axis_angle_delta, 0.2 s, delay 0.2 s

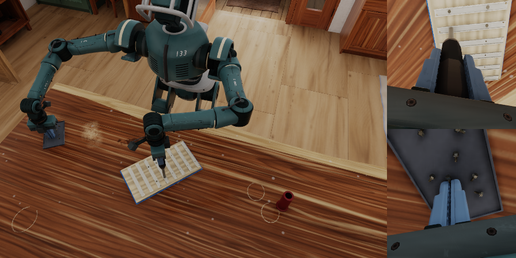R 466 -486 15, 0 0 -100, -44 90 0, 2. L 498 103 165, 1 1 -100, -86 -51 -1, 28. Base. Camera 978 407 1072, -57 -20 -80, -32 95 -1

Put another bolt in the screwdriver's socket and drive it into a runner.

right position: 0.0 0.0 0.1; rotation: -0.53 0.71 -0.47 0.2; gripper: 0.0
left position: 0.0 -0.1 -0.2; rotation: -0.73 0.68 0.07 0.2; gripper: 0.0
base: 0.0 0.0 0.0
